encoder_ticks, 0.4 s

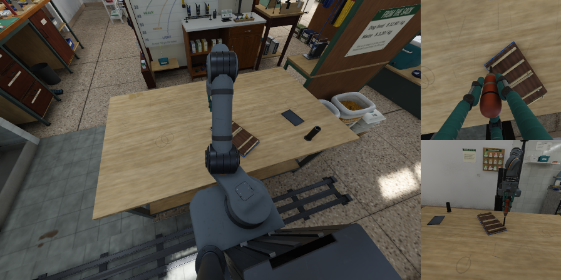R joints -17 32 36 84 -19 70 115, 613 -63 189, 0 0 -100, 51 -86 0, 33. Torso joints 743. Base. Camera 9 148 805, 54 -16 -83, -29 -96 0
1854,2415,2459,3005,1828,2846,3358,33,743,0,0,2048

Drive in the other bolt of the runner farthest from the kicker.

1872,2391,2447,3009,1825,2855,3361,0,735,0,0,2048
